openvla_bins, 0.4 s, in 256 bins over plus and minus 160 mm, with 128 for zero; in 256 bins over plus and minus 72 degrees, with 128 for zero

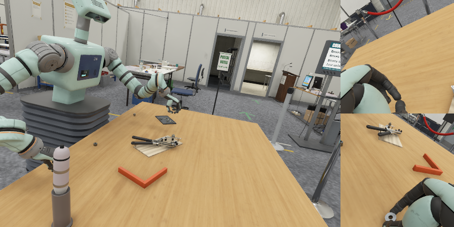R -380 186 653, -21 79 58, 95 4 30, 4, tips 12 27 105, 13 51 106, 5 37 56. L 17 3 1068, -6 99 9, -94 -3 -34, 0, tips 15 -32 90, 15 -47 91, 6 -37 62. Base. Camera 449, 14 -94 -30

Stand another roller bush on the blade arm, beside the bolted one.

128 129 127 156 129 137 0 128 128 128 128 128 128 128 128 128 128 128 128 128 128 128 0 128 128 128 128 128 128 128 128 128 128 128 128
